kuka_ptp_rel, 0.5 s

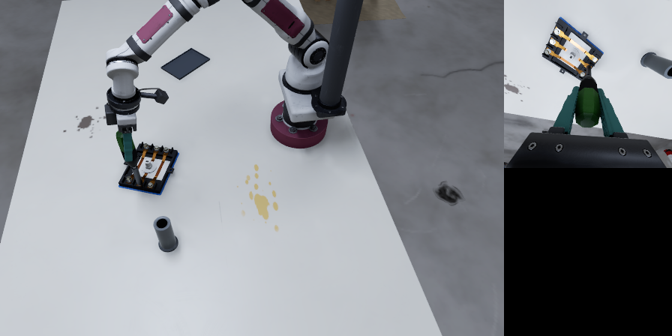R joints -19 36 87 -17 55 -4, 472 153 912, 19 4 -98, -17 99 1, 34. Camera 275 837 1661, -10 -61 -78, -99 15 1

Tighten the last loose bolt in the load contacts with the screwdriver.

PTP_REL {A1 0.30, A2 -1.89, A3 -1.49, A4 -0.79, A5 3.90, A6 -1.81}
GRIP(0.0)
